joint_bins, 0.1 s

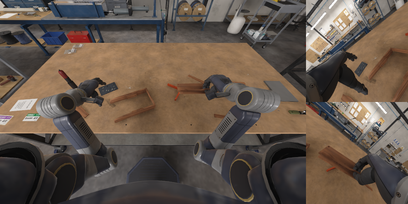R joints 18 24 4 133 18 -102 -10, 449 -270 282, 34 0 -94, 94 1 34, 1, tips 16 42 122, 23 58 125, 6 58 124, -10 43 56, -22 42 51. L joints 9 17 14 132 17 -95 -15, 448 270 254, 34 0 -94, -94 0 -34, 96, tips 15 12 123, 23 -106 124, 6 -106 125, -10 -40 67, -22 -38 63. Torso joints 577. Base. Head 0 55. Camera 105 0 668, 57 0 -82, 0 -100 0

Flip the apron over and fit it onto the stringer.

128 128 128 128 129 128 129 0 128 128 128 128 128 128 128 128 128 128 128 128 128 128 128 128 129 128 128 129 127 130 255 128 124 129 129 134 129 128 132 128 128 128 128 129 127 127 128 128 128 128 128 128
